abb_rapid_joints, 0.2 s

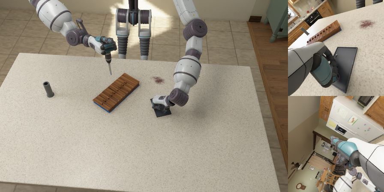R joints 109 46 -120 104 -115 -28 -62, 681 23 511, -26 96 6, 97 26 -3, 0, tips 85 117 98, 32 44 79, 7 43 72. L joints 61 30 -63 50 98 -83 -108, 708 241 2, 1 0 -100, 44 90 0, 0, tips 24 -48 133, 28 -65 135, 9 -54 84. Torso joints 560. Base. Camera 1721 210 1376, -63 -4 -77, -8 100 1
T_ROB_R: MoveAbsJ [109.1,45.7,-120.3,103.5,-114.9,-28.2,-62.3], vmax, fine, tool0;
T_ROB_R: g_MoveTo 0.0;
T_ROB_R: Set_thumb [85.1,117.0,98.4];
T_ROB_R: Set_index [31.6,44.2,79.5];
T_ROB_R: Set_middle [6.6,42.5,71.8];
T_ROB_L: MoveAbsJ [61.4,29.9,-63.0,49.5,97.9,-82.8,-107.7], vmax, fine, tool0;
T_ROB_L: g_MoveTo 0.0;
T_ROB_L: Set_thumb [24.2,-48.0,133.4];
T_ROB_L: Set_index [28.0,-65.1,135.2];
T_ROB_L: Set_middle [9.0,-54.3,83.5];
Set_torso [559.6];
Set_base [0.0,0.0,0.0];

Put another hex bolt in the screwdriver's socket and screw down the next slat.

T_ROB_R: MoveAbsJ [109.4,45.7,-120.4,103.6,-115.0,-27.9,-62.3], vmax, fine, tool0;
T_ROB_R: Set_thumb [83.4,118.2,98.3];
T_ROB_R: Set_index [32.0,46.2,75.6];
T_ROB_R: Set_middle [6.9,46.5,68.9];
T_ROB_L: MoveAbsJ [61.3,29.9,-63.0,49.6,97.9,-82.8,-107.7], vmax, fine, tool0;
T_ROB_L: Set_thumb [24.2,-46.4,133.5];
T_ROB_L: Set_index [28.0,-66.6,135.3];
T_ROB_L: Set_middle [9.0,-54.3,84.1];
Set_base [0.1,-0.1,0.0];
